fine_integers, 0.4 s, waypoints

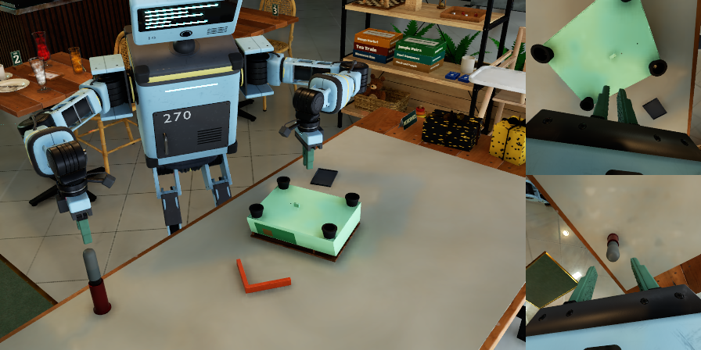R 609 -381 261, 1 0 -100, 99 17 1, 60. L 438 289 230, 0 0 -100, -100 0 0, 15. Base. Camera 1814 -266 1060, -83 25 -51, 30 95 -4
60940,-38058,26115,20193,23992,39,5998,43841,28858,23041,22199,-22226,-64,1500,0,0,0

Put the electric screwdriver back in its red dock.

done
